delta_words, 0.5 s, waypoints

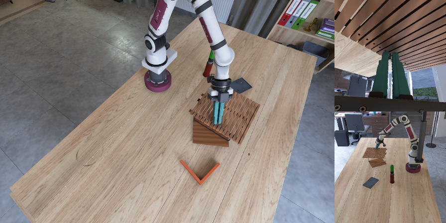R 207 538 267, 7 83 -55, 99 -1 12, 6. Camera 725, 0 87 50, 100 0 0

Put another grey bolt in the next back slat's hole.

R right 0 open 15
